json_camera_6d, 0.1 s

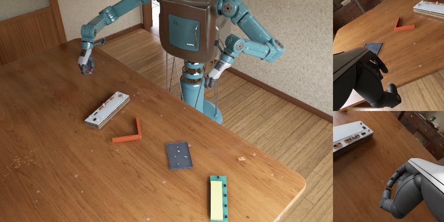R -413 -199 1736, 15 76 63, -47 61 -63, 1, tips 18 34 106, 19 56 107, 6 45 63. L 209 -126 1522, -8 58 81, 60 -62 51, 18, tips 17 -24 107, 17 -70 107, 6 -44 74. Base. Camera 1044, -1 -77 -64
{"right": {"position": [-0.413, -0.199, 1.736], "rotation": [0.869, 0.203, -0.452, -0.472, 0.613, -0.633], "gripper": 0.001, "thumb": [0.018, 0.034, 0.106], "index": [0.019, 0.056, 0.107], "middle": [0.006, 0.045, 0.063]}, "left": {"position": [0.209, -0.126, 1.522], "rotation": [-0.793, -0.528, 0.302, 0.603, -0.616, 0.507], "gripper": 0.018, "thumb": [0.017, -0.024, 0.107], "index": [0.017, -0.070, 0.107], "middle": [0.006, -0.044, 0.074]}, "base": [0.000, 0.000, 0.000]}

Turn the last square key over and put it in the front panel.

{"right": {"position": [-0.427, -0.198, 1.742], "rotation": [0.871, 0.262, -0.416, -0.482, 0.623, -0.617], "gripper": 0.000, "thumb": [0.019, 0.039, 0.103], "index": [0.020, 0.052, 0.106], "middle": [0.006, 0.045, 0.063]}, "left": {"position": [0.240, -0.109, 1.520], "rotation": [-0.715, -0.492, 0.496, 0.699, -0.490, 0.522], "gripper": 0.018, "thumb": [0.017, -0.023, 0.107], "index": [0.017, -0.070, 0.107], "middle": [0.006, -0.044, 0.074]}, "base": [0.000, 0.000, 0.000]}
